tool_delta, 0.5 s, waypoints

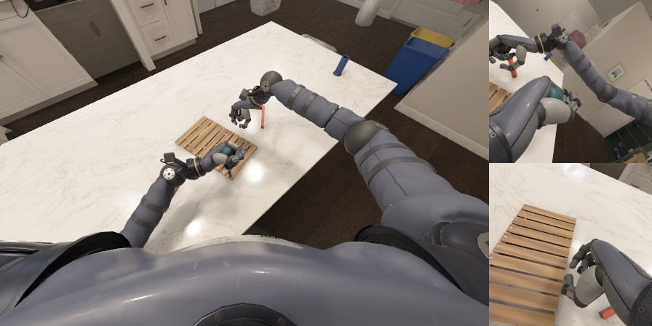R -25 532 451, -13 92 -37, -71 18 68, 4, tips 18 33 107, 18 61 108, 6 44 74, -10 41 66, -21 39 60. L 11 412 227, 95 0 -31, -31 9 -95, 0, tips 36 -65 102, 20 -37 69, 6 -36 69, -9 -31 65, -21 -30 64. Base. Camera 598, 0 88 47, 100 0 0

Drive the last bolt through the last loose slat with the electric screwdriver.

R499501501500500500499t500500500i501500500m500500500r500500500l500500500 L496500498500504499500t497494496i500492485m499492485r499489489l499489485 B500500500
